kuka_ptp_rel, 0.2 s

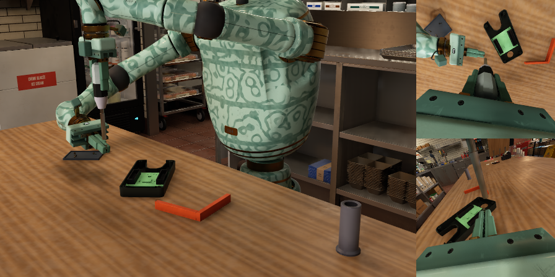R joints 68 35 -72 71 -54 64 -110, 573 -58 851, 0 97 -26, 100 0 -1, 2. L joints 115 -6 -89 48 142 -122 98, 580 -38 1031, 0 0 -100, 0 100 0, 33. Torso joints 242. Base. Camera 1209 1150 1266, -61 -74 -28, -76 64 -2

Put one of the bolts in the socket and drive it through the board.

R: PTP_REL {A1 -0.02, A2 -0.10, A3 0.12, A4 0.61, A5 -0.02, A6 -0.99, A7 0.78}
R: GRIP(0.0)
L: PTP_REL {A1 -0.33, A2 0.18, A3 -0.04, A4 0.25, A5 -0.40, A6 0.39, A7 -0.19}
L: GRIP(23.4)
